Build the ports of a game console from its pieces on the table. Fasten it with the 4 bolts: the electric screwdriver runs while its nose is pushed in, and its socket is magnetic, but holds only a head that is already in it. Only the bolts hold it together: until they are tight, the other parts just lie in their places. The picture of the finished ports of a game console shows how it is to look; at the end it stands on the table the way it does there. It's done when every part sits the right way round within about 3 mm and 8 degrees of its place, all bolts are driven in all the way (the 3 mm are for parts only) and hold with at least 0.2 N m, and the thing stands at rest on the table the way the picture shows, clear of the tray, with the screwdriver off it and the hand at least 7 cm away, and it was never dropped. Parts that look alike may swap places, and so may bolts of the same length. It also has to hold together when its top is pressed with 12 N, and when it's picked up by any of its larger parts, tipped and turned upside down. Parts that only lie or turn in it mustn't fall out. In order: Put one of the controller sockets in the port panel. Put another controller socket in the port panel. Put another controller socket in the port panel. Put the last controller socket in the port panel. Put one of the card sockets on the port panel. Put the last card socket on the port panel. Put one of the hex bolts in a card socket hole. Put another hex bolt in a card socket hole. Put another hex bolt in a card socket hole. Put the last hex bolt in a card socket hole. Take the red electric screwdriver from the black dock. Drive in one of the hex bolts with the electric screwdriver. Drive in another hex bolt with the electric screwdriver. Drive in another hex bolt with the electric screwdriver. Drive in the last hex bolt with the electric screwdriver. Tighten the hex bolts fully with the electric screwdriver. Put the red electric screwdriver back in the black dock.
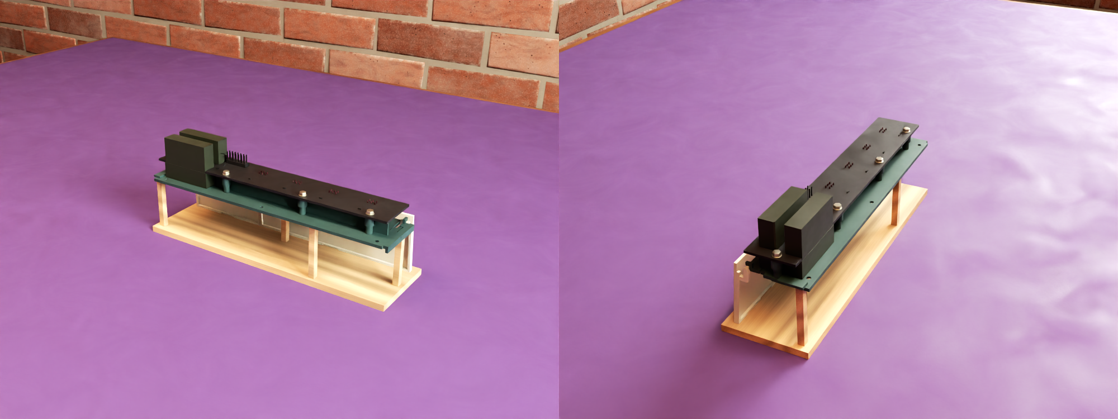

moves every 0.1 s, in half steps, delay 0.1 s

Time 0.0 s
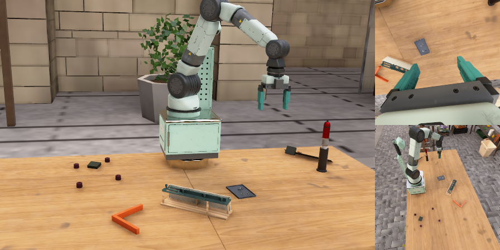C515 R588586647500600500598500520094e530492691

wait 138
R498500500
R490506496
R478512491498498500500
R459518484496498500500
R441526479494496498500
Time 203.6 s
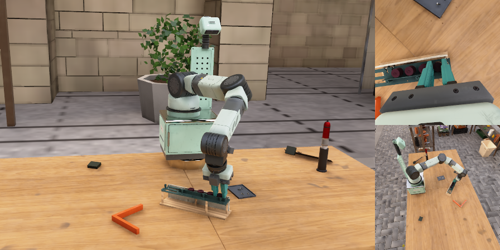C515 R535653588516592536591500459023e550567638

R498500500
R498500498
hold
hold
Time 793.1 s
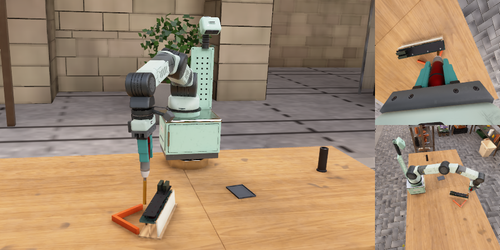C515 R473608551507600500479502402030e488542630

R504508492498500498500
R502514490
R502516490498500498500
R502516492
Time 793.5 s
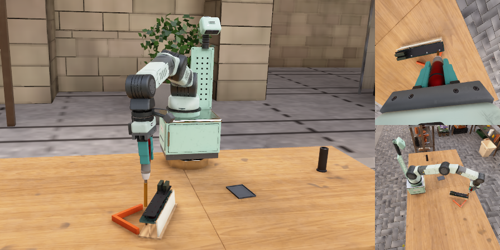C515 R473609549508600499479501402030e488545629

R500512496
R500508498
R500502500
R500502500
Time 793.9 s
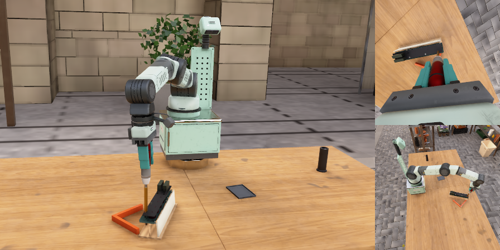C515 R474612548509600499479501402030e488547628

hold
hold
hold
hold
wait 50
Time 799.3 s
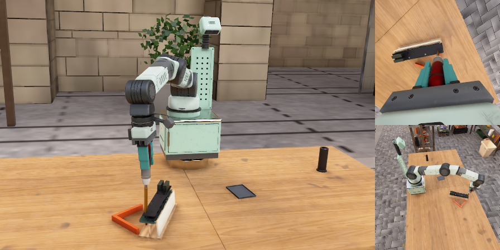C515 R474613548509600499480501402030e488547628

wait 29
R500500500
R500504500
R500508502
R500512502
R500516504
R500520502
R500524502
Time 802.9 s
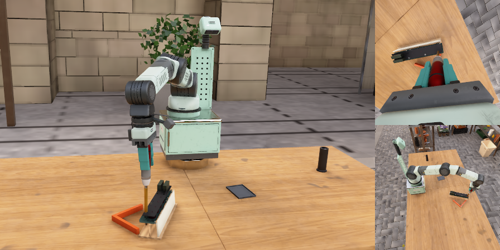C515 R474613548509600498480500402030e488546628

R504526502
hold
hold
R506528506
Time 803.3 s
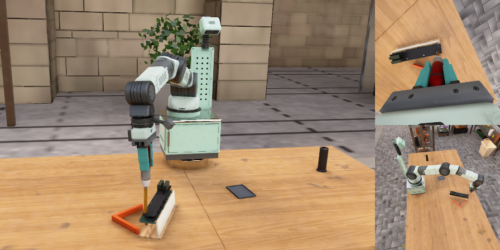C515 R473614548508600497479499402030e488546628

hold
R494528504
hold
hold
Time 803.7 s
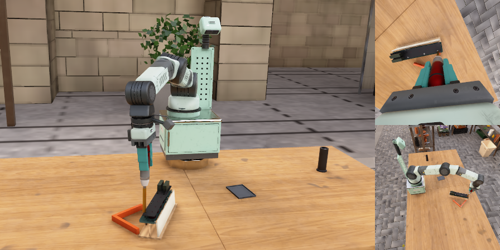C515 R473614549508600499479501402030e488547628

hold
hold
hold
hold
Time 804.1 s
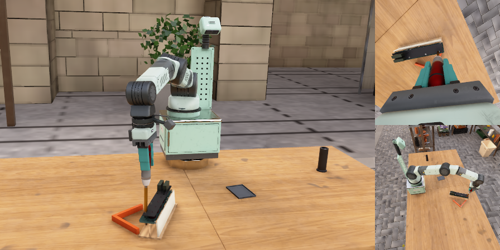C515 R474614549509600499480501402030e488547628

hold
hold
hold
hold
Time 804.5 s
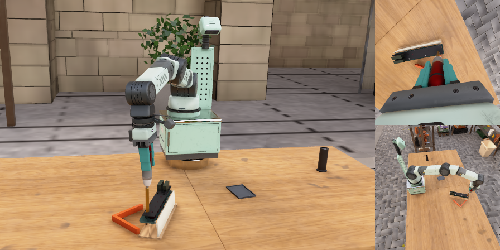C515 R474614548510599497480499402030e488546628

hold
hold
hold
hold
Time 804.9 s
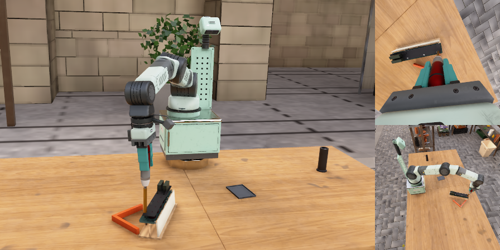C515 R473614548508600498479500402030e488546628

hold
hold
hold
hold
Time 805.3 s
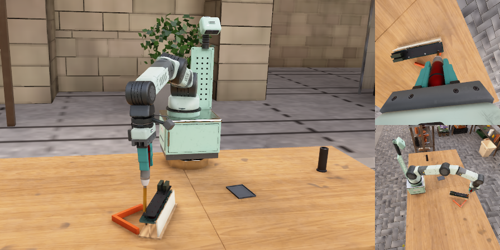C515 R474614549508600500480502402030e488547628

hold
hold
hold
hold
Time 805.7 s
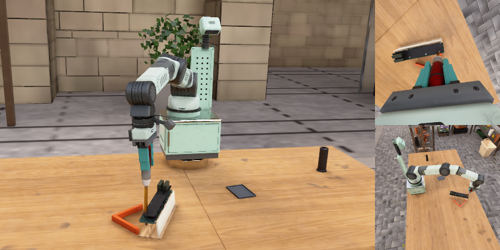C515 R474614549510600500480502402030e488547628

hold
hold
hold
hold
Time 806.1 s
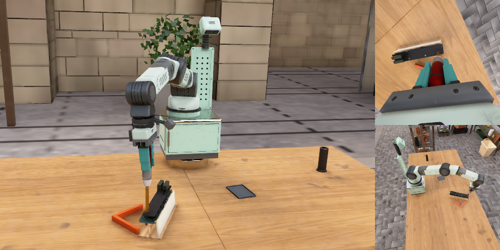C515 R474614548510599497480499402030e488546628

hold
hold
hold
hold
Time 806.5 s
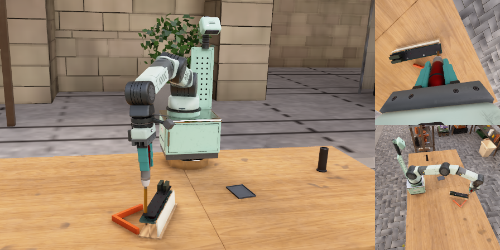C515 R473614549507600498479500402030e488547628

hold
hold
hold
hold
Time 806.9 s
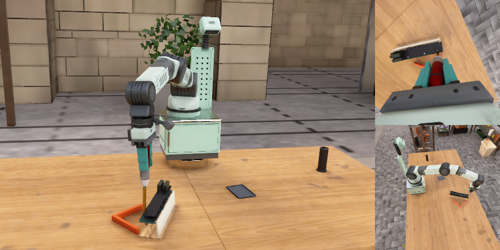C515 R473614549508600499480501402030e488547628

hold
hold
hold
hold
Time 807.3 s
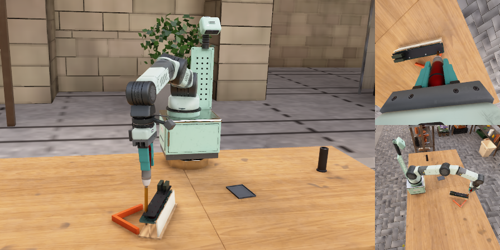C515 R474614549509600499480501402030e488547628

hold
hold
hold
hold
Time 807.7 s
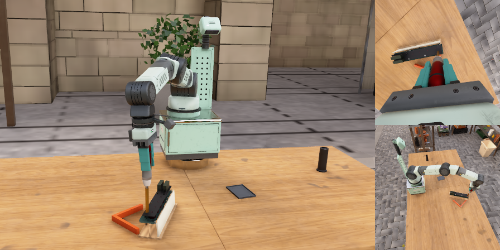C515 R474614548509600497480499402030e488546628

hold
hold
hold
hold
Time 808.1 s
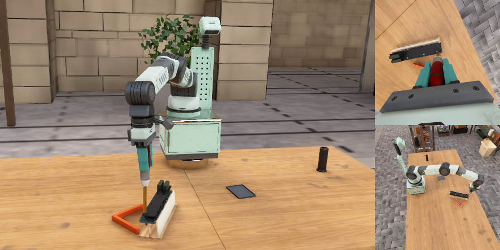C515 R473614549508600499479501402030e488547628

hold
hold
hold
hold
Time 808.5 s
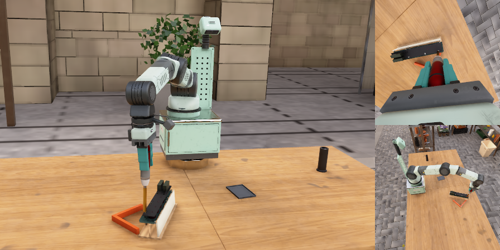C515 R474614549509600499480501402030e488547628

hold
hold
hold
hold
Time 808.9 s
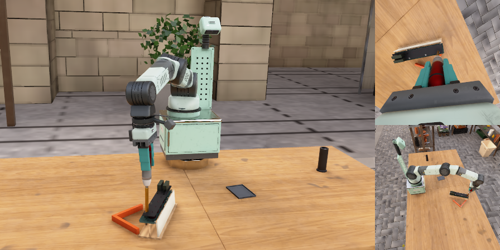C515 R474614548509600497480499402030e488546628

hold
hold
hold
hold
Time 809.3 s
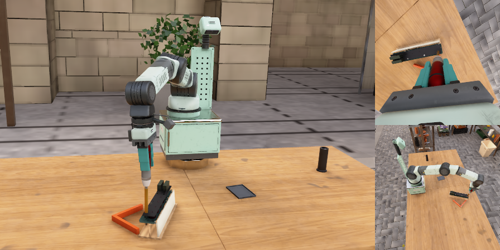C515 R473614548508600497479498402030e488546628

hold
hold
hold
hold
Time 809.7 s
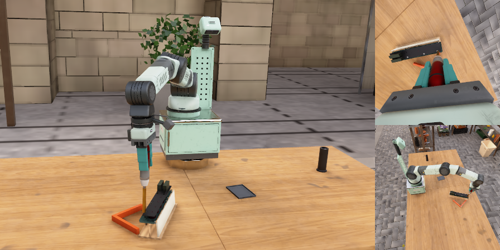C515 R474614549508600499480501402030e488547628

hold
hold
hold
hold
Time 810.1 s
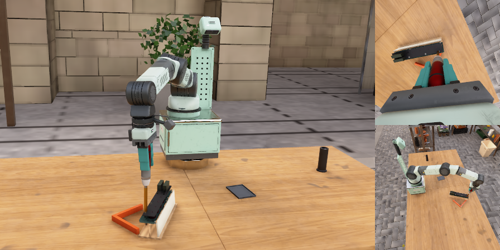C515 R474614549509600499480501402030e488547628

hold
hold
hold
R498526508
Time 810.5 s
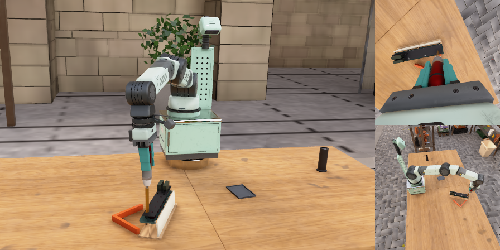C515 R474614548509600497480499402030e488546628

R508522504
R498500500500500500500
hold
hold
